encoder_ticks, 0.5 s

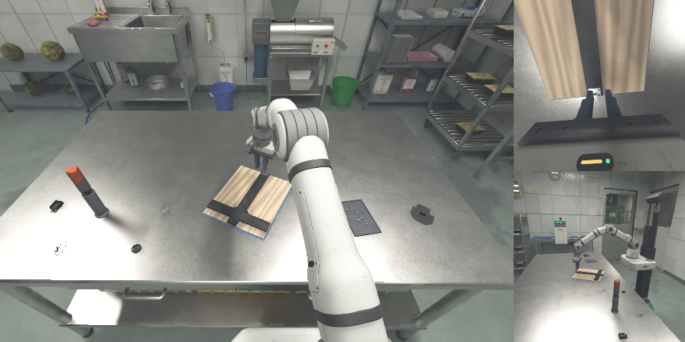R joints -11 57 64 0 58 -142, 740 138 67, 0 1 -100, 45 90 1, 21. Torso joints 455. Base. Head 0 43. Camera 7 150 731, 73 1 -69, 1 -100 0
1918,2699,2776,2050,2713,430,21,455,0,0,2048,2052,2540

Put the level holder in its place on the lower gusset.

1814,2612,2931,2036,2642,567,52,455,0,0,2048,2053,2540
